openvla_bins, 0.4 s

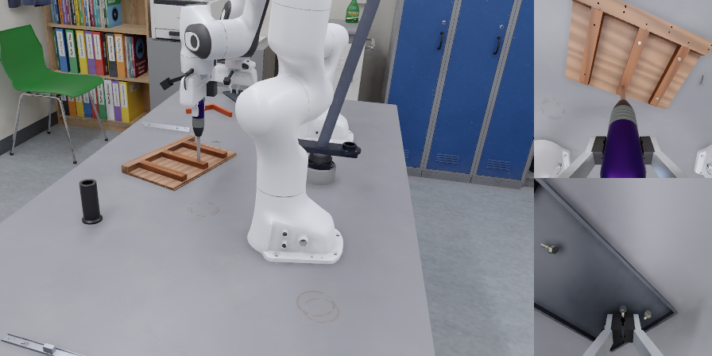R -146 -394 2199, -5 90 44, -95 -18 25, 2. L -196 -197 1396, -3 90 43, 19 -42 89, 35. Camera 632, 5 -90 -44

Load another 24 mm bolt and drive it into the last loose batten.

128 113 118 126 128 128 11 123 117 134 114 132 119 1
